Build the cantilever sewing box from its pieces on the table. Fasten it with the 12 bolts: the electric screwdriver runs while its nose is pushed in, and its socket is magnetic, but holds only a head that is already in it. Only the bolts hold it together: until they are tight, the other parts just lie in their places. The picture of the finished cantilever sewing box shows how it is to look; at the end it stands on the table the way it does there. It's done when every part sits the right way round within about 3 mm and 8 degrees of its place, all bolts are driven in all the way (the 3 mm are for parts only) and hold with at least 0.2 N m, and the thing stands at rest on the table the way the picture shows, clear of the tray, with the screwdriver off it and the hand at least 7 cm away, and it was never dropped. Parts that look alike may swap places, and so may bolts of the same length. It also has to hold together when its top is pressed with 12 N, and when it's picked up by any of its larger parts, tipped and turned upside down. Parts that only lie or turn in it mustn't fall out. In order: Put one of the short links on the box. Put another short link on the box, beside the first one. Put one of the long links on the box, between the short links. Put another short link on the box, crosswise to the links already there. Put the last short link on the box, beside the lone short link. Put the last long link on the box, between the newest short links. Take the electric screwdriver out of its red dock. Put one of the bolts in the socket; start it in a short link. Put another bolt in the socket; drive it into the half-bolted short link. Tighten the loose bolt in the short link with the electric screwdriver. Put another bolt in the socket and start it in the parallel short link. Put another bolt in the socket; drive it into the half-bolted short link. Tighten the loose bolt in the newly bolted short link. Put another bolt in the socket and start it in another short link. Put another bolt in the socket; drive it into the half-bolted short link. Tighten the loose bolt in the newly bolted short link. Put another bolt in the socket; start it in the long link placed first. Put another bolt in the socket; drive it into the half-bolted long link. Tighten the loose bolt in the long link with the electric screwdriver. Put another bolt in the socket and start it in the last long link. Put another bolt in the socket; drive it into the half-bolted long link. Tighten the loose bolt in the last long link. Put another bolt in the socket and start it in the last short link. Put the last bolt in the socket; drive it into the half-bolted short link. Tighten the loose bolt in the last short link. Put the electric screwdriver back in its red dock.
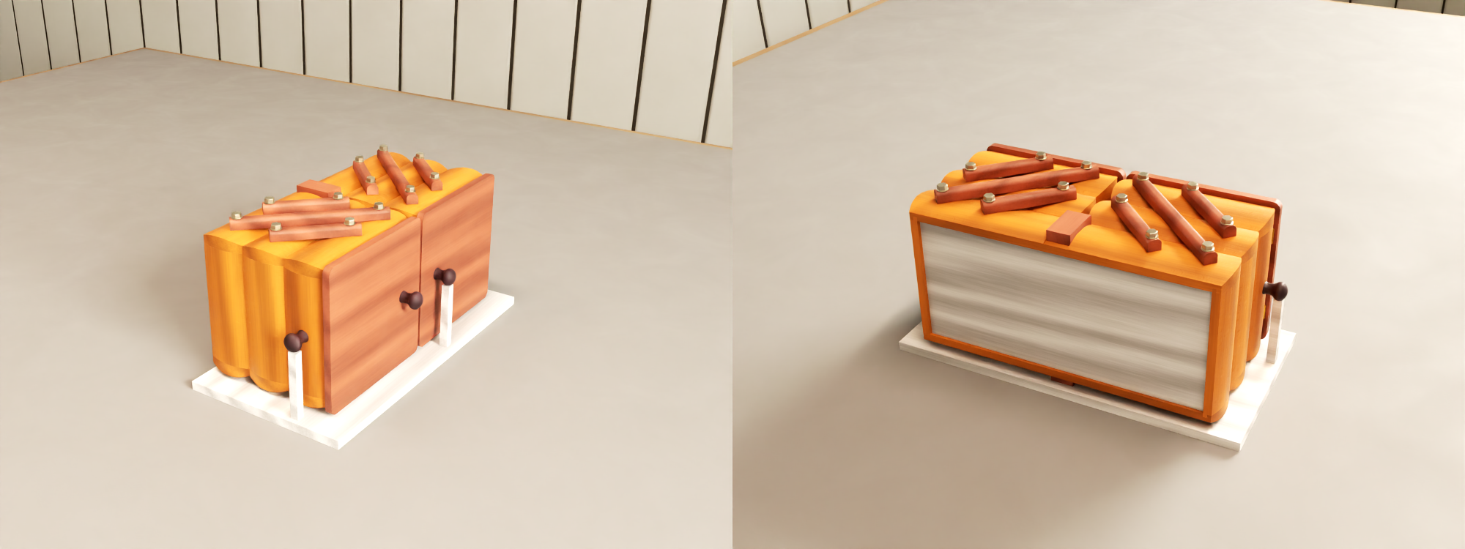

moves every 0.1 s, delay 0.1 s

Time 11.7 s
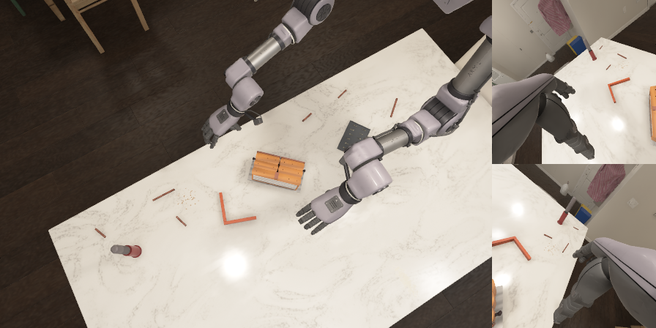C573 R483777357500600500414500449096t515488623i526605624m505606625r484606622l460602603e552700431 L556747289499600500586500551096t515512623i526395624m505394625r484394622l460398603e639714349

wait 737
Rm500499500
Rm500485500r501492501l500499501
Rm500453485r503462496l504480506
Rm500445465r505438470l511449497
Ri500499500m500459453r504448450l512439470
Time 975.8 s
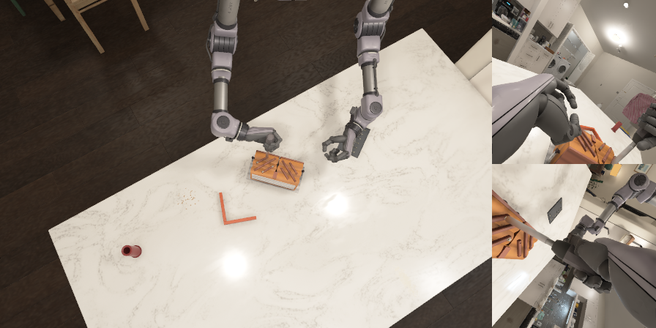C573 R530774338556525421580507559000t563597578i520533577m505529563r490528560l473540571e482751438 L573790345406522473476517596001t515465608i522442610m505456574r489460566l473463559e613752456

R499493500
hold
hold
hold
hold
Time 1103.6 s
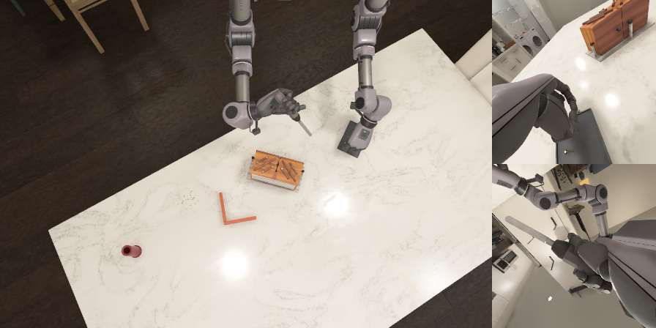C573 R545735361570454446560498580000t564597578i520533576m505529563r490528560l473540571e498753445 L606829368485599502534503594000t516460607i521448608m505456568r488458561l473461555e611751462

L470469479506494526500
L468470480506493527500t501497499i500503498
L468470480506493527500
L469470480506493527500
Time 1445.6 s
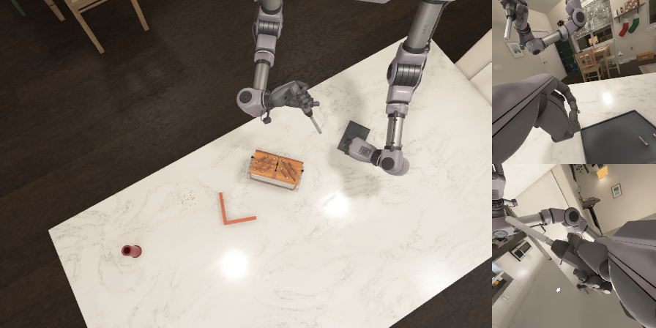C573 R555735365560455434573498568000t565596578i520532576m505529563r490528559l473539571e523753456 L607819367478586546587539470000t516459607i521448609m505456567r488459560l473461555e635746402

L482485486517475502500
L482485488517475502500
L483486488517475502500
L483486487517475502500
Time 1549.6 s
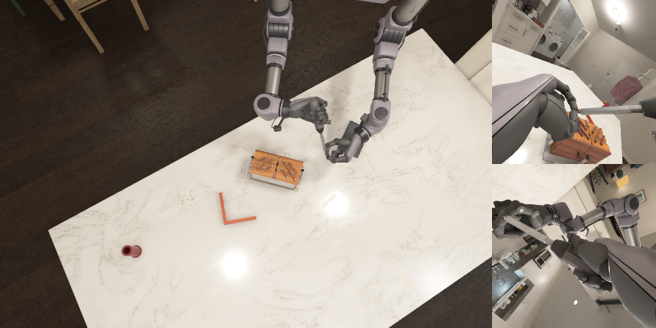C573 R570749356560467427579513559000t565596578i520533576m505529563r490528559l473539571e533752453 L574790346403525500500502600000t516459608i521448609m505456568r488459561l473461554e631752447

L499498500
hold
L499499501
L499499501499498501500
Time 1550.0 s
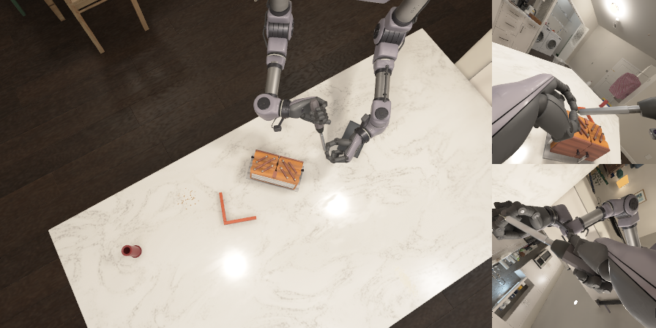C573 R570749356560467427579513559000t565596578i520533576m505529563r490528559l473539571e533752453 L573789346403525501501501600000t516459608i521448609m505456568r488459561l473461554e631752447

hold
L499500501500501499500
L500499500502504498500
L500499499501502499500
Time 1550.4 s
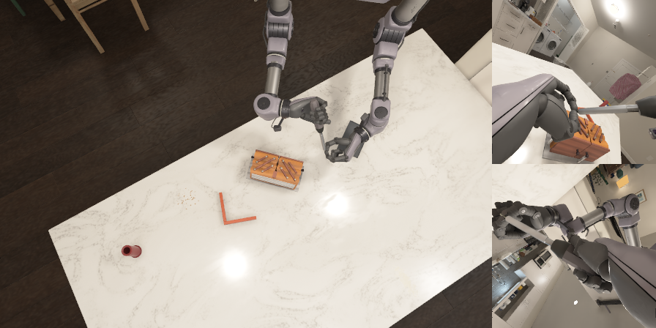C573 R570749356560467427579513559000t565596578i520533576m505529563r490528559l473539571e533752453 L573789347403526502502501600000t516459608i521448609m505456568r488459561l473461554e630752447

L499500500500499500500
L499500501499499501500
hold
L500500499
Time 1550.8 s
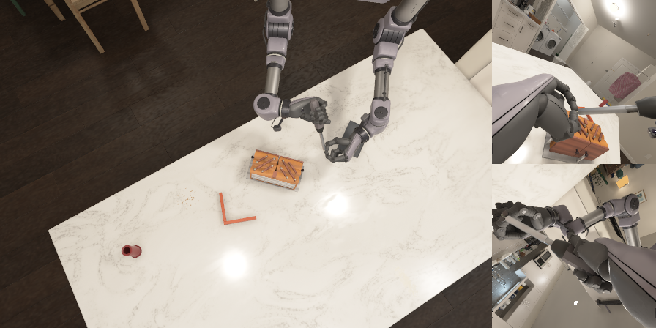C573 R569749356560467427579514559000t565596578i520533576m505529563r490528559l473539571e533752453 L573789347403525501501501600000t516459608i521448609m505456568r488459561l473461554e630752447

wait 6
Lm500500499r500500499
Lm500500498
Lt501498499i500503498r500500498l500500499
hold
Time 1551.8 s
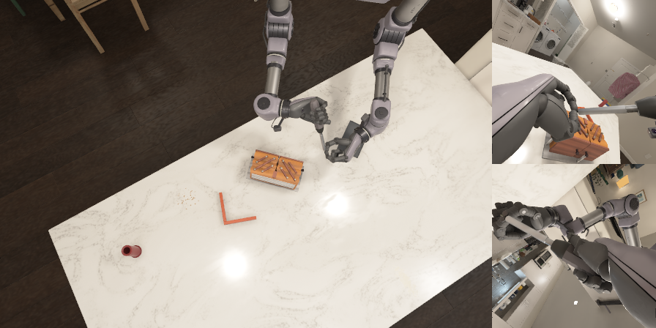C573 R570749356560467427579514559000t565596578i520533576m505529563r490528559l473539571e533752453 L573789347403525501501501600000t516459608i521448609m505456567r488459560l473461554e630752447

L500501499i500502498
hold
L501502498t500499500i500502499m500500501r500500501l500500501
L501502498i500502499
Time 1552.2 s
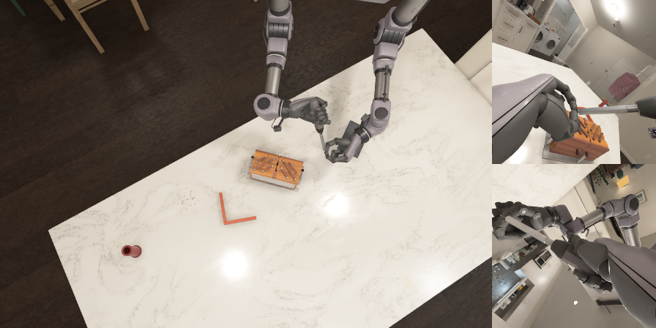C573 R570749356560467427579514559000t565596578i520533576m505529563r490528559l473539571e533752453 L573789347403525501501501600000t517459608i521448609m505456566r488459559l473461553e631752447

L501503498
L501503498m500500501r500500501
L501503499l500501501
L501502499i500501499m500500501
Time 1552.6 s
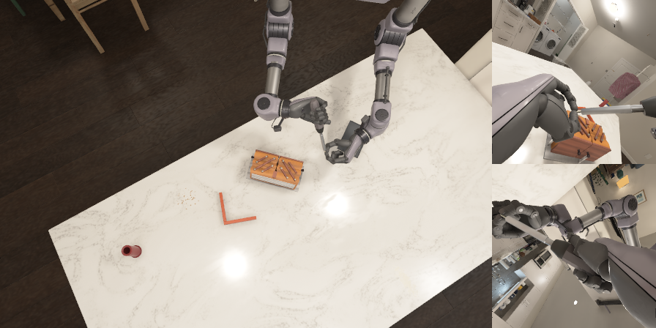C573 R570749356560467427579514559000t565596578i520533576m505529563r490528559l473539571e533752453 L574790346403525501501501600000t516460608i521448609m505456568r488459560l473461554e631752446

Li500501499r500500501
Li500501500
hold
hold
hold
Lt500499500
Lm500500501
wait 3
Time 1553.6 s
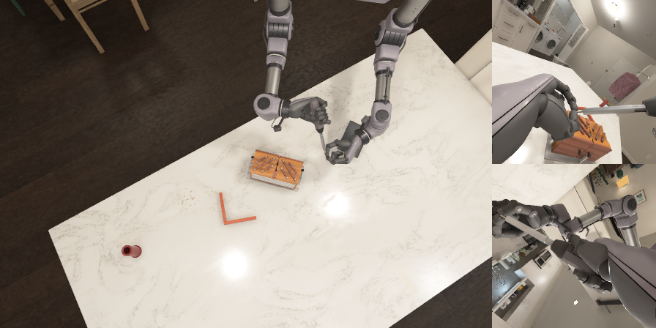C573 R570749356560467427579514559000t565596578i520533576m505529563r490528559l473539571e533752453 L574790346403525501501501600000t516458608i521448609m505456569r488459561l473462555e632752445

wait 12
L501500499i500500499m500500501r500501501l500500501
L502501499t500502500i500499500m500500503r500501503l500500503
L506501499t500505500i501495501m500500505r500501505l500501504
L509500499500499500500
L511499499499498500500l500500502
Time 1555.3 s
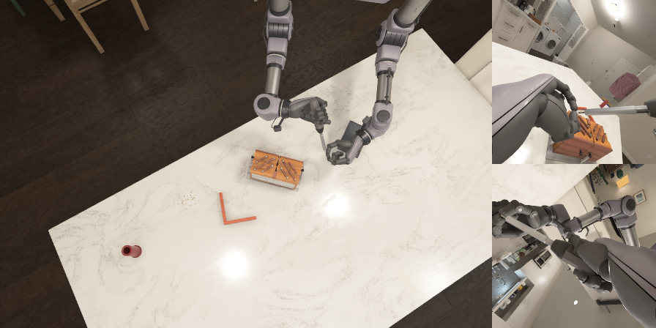C573 R570749356560467427579513559000t565596578i520533576m505529563r490528559l473539571e533752453 L576791345403525501501501600000t516462608i522445609m505456574r489460566l473463559e634752445

R500500499 L511498500499497501500t500502500
R497502495503502501500 L508497500498495502500i500499500
R492505489507504503500 L505497500498494503500t500502501i500498500
R486511481512507506500 L502499499498495502500
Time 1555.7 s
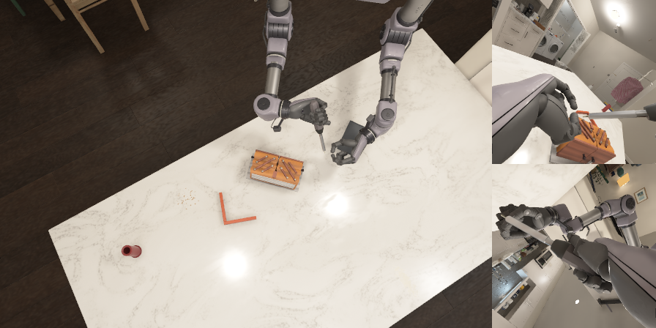C573 R568750354559471424581512558000t565596578i520533576m505529563r490528559l473539571e531753453 L580790345403523494495504600000t516464608i522443610m505456574r489460566l473462560e636752447

R482517473516509508500 L501499499498496502500t500501500
R478522468520511510500 L500499499
R475524465522513511500
R474524467522514511500
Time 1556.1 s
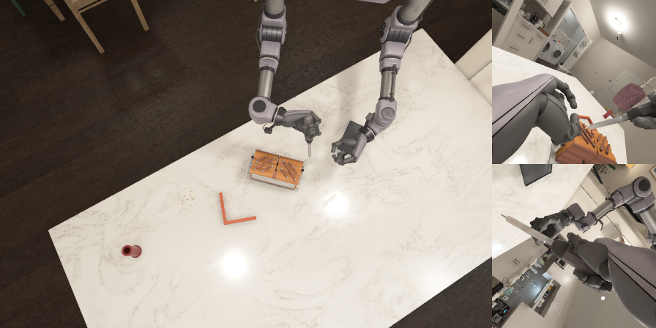C573 R560759343551495414586509550000t565596578i520533576m505529563r490528559l473539571e526753449 L580789345403521490491505599001t516465608i522442610m505456574r489460566l473462560e637752448

R477521471520512510500
R482518478516509508500
R487516483512507506500
R493512491
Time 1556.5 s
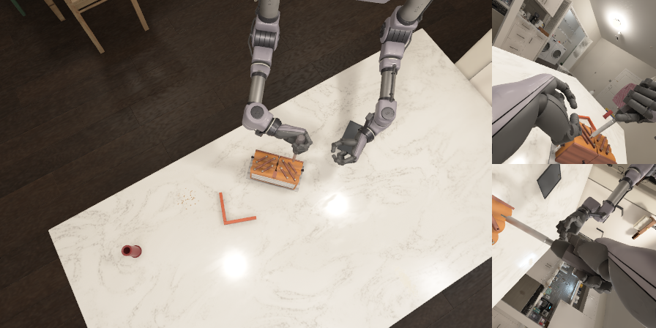C573 R550769331535525410592509538000t565596578i520533576m505529563r490528559l473539571e519752441 L580789344403521490491505599001t516465608i522442610m505456574r489460566l473462560e637752448

R498507497502502501500
R500503500
hold
hold
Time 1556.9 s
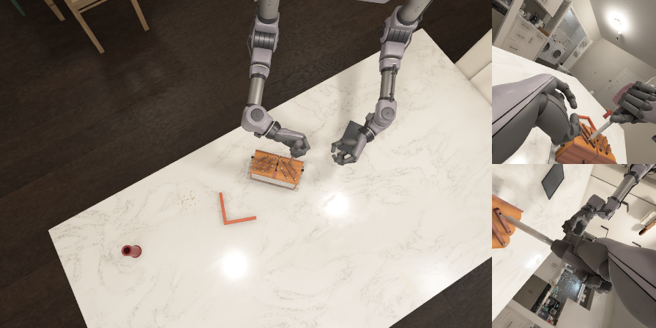C573 R550771330533526409593509536000t565596578i520533576m505529563r490528559l473539571e519752441 L580789345403521490491505599001t516465608i522442610m505456574r489460566l473462560e637752448

R500500500501500500500
hold
hold
hold
hold
R500499500
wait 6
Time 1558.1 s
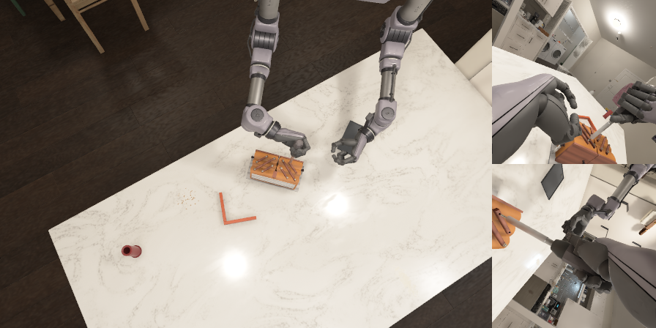C573 R550772330533526409593509536000t565596578i520533576m505529563r490528559l473539571e519752441 L580789345403521490491505599001t516465608i522442610m505456574r489460566l473462560e637752448

hold
hold
hold
hold
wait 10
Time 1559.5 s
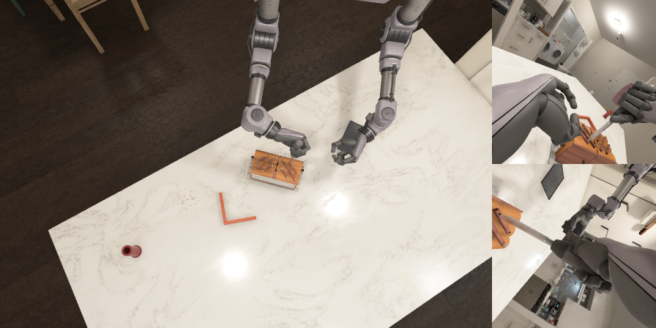C573 R550772330533526409593509536000t565596578i520533576m505529563r490528559l473539571e519752441 L580789345403521490491505599001t516465608i522442610m505456574r489460566l473462560e637752448

hold
hold
hold
hold
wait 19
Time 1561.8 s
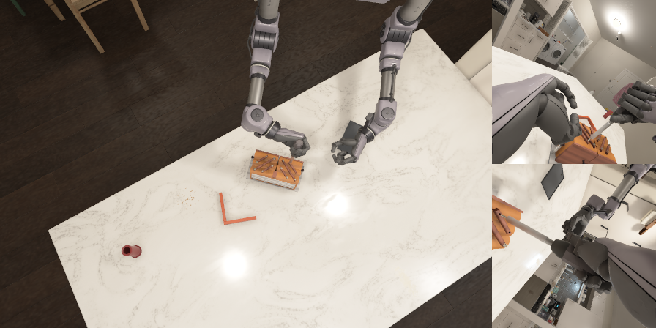C573 R550772330533526409593509536000t565596578i520533576m505529563r490528559l473539571e519752441 L580789345403521490491505599001t516465608i522442610m505456574r489460566l473462560e637752448

hold
hold
hold
hold
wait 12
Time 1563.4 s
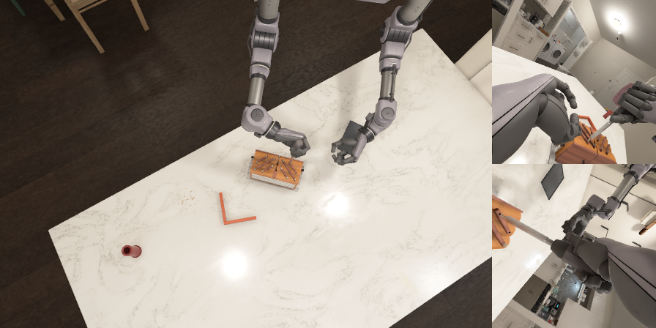C573 R550772330533526409593509536000t565596578i520533576m505529563r490528559l473539571e519752441 L580789345403521490491505599001t516465608i522442610m505456574r489460566l473462560e637752448

hold
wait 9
R499502500
R498505500
R499505500
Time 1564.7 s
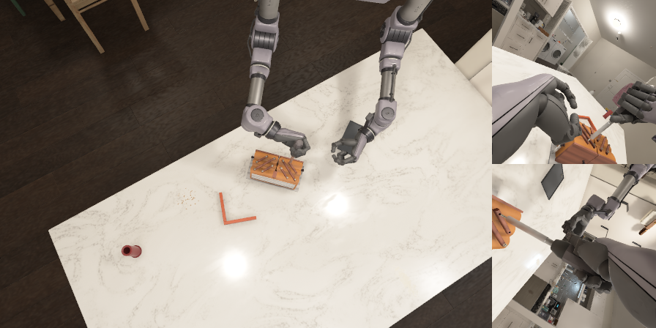C573 R550772330533527409593509536000t565596578i520533576m505529563r490528559l473539571e519752441 L580789345403521490491505599001t516465608i522442610m505456574r489460566l473462560e637752448

R501501500
hold
hold
R500500500
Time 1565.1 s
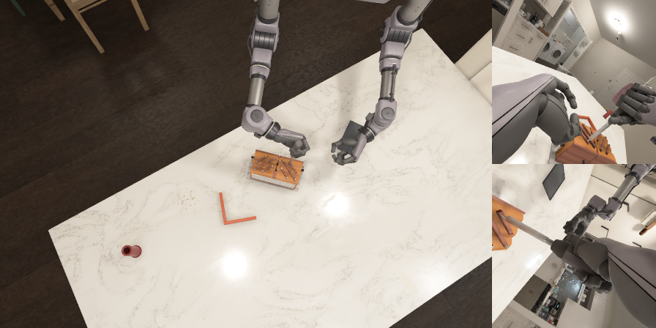C573 R550773330533526409593509536000t565596578i520533576m505529563r490528559l473539571e519752441 L580789345403521490491505599001t516465608i522442610m505456574r489460566l473462560e637752448

hold
hold
hold
hold
hold
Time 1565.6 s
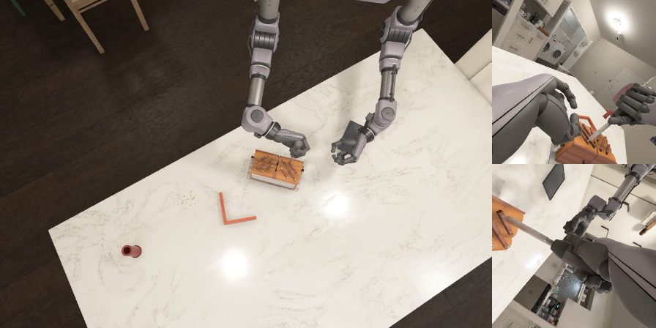C573 R550773330533526409593509536000t565596578i520533576m505529563r490528559l473539571e519752441 L580789345403521490491505599001t516465608i522442610m505456574r489460566l473462560e637752448

hold
hold
hold
hold
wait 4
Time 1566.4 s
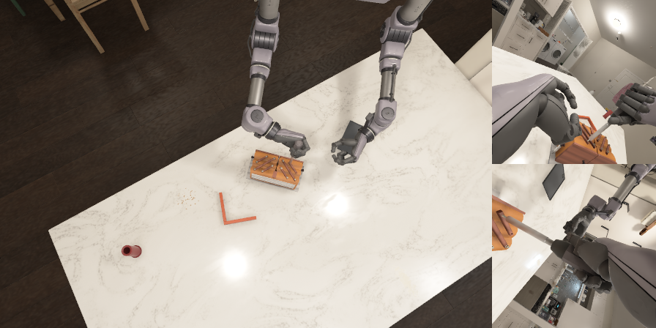C573 R550773330533526409593509536000t565596578i520533576m505529563r490528559l473539571e519752441 L580789345403521490491505599001t516465608i522442610m505456574r489460566l473462560e637752448

hold
hold
hold
hold
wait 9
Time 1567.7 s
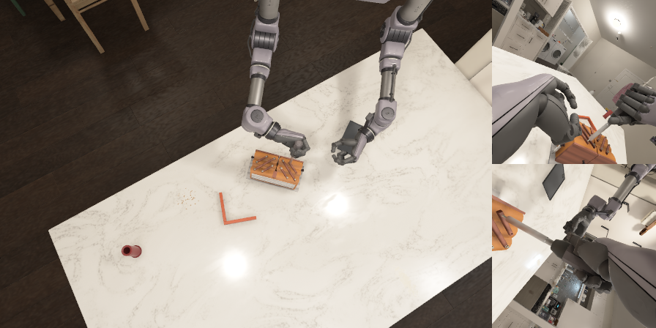C573 R550773330533526409593509536000t565596578i520533576m505529563r490528559l473539571e519752441 L580789345403521490491505599001t516465608i522442610m505456574r489460566l473462560e637752448

hold
hold
hold
hold
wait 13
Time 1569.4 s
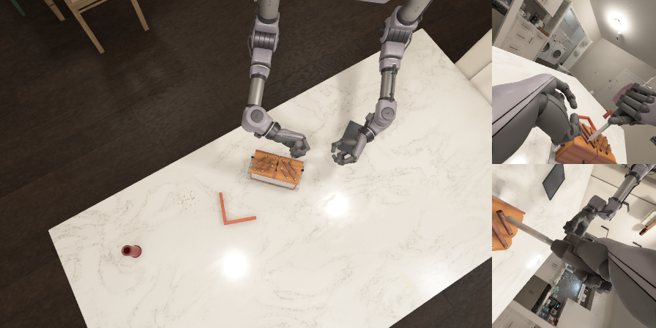C573 R550773330533526409593509536000t565596578i520533576m505529563r490528559l473539571e519752441 L580789345403521490491505599001t516465608i522442610m505456574r489460566l473462560e637752448

hold
hold
hold
hold
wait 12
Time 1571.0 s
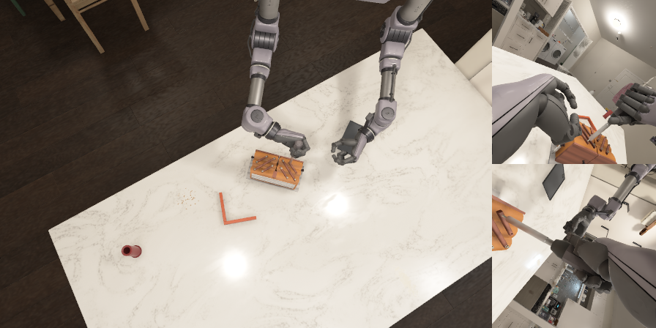C573 R550773330533526409593509536000t565596578i520533576m505529563r490528559l473539571e519752441 L580789345403521490491505599001t516465608i522442610m505456574r489460566l473462560e637752448

hold
hold
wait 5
R501499500
R502499501
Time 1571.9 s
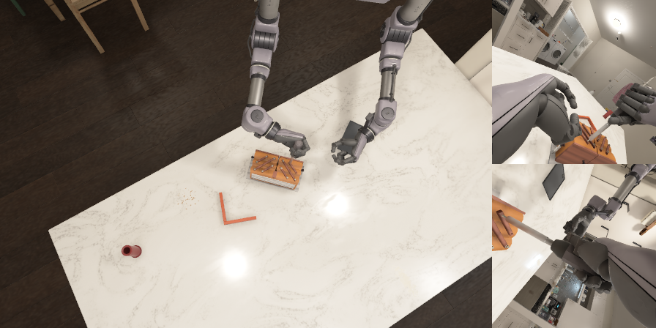C573 R550773330533526409593509536000t565596578i520533576m505529563r490528559l473539571e519752441 L580789345403521490491505599001t516465608i522442610m505456574r489460566l473462560e637752448

R502499501
hold
hold
R500499500
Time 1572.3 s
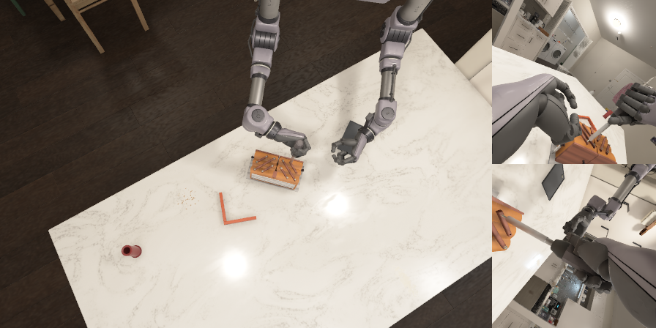C573 R550773330533526409593509536000t565596578i520533576m505529563r490528559l473539571e520752441 L580789345403521490491505599001t516465608i522442610m505456574r489460566l473462560e637752448

hold
hold
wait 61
R500503499
R500507499
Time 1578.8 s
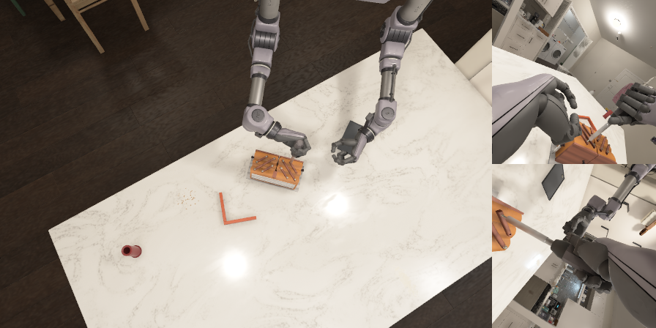C573 R551773330533526409593509536000t565596578i520533576m505529563r490528559l473539571e520752441 L580789345403521490491505599001t516465608i522442610m505456574r489460566l473462560e637752448

hold
hold
R500501501
R501500501
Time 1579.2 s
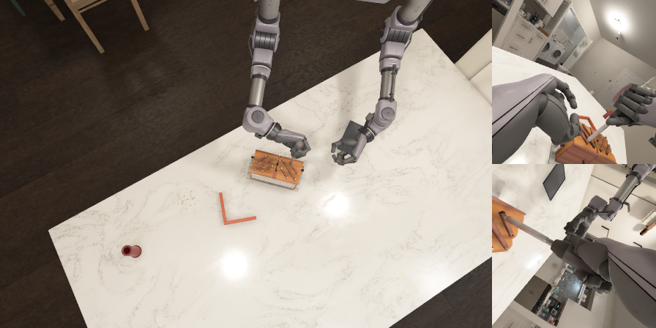C573 R551774330533527409593509536000t565596578i520533576m505529563r490528559l473539571e520752441 L580789344403521490491505599001t516465608i522442610m505456574r489460566l473462560e637752448

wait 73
R500500500
R500502500
R501503500
R501504500
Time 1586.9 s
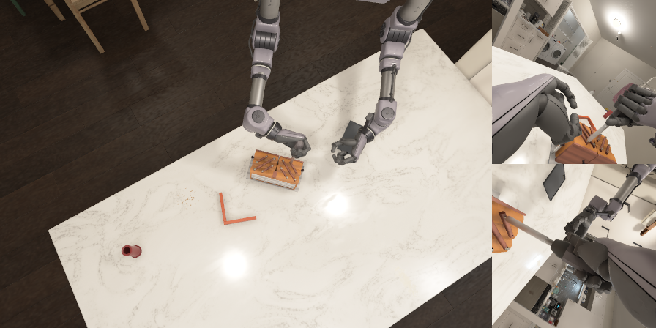C573 R551774330533527409593509536000t565596578i520533576m505529563r490528559l473539571e520752441 L580789345403521490491505599001t516465608i522442610m505456574r489460566l473462560e637752448

R500504500
hold
hold
R500503501
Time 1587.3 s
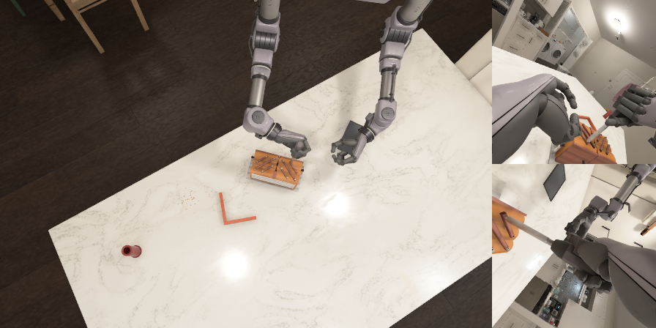C573 R551775330533527410593509537000t565596578i520533576m505529563r490528559l473539571e520752441 L580789344403521490491505599001t516465608i522442610m505456574r489460566l473462560e637752448

R500504501
hold
hold
hold
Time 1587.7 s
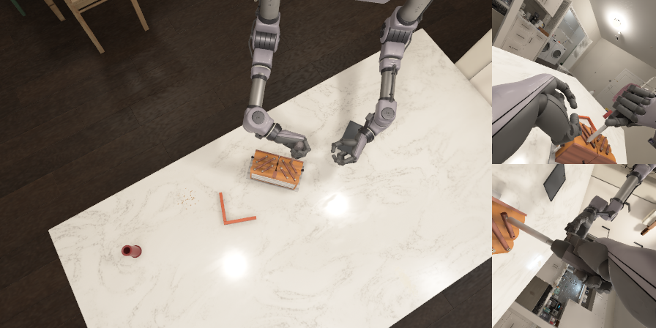C573 R551775330533528410593509537000t565596578i520533576m505529563r490528559l473539571e520752441 L580789344403521490491505599001t516465608i522442610m505456574r489460566l473462560e637752448

hold
hold
R500503501
hold
